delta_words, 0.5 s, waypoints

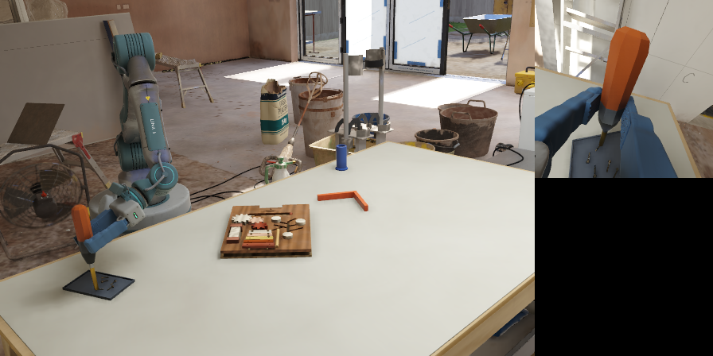R -468 578 1235, -70 37 -61, -66 0 75, 33. Base. Camera 713, -2 34 94, 100 5 0

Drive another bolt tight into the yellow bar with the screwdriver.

R right 9 near 4 cw 20 close 14
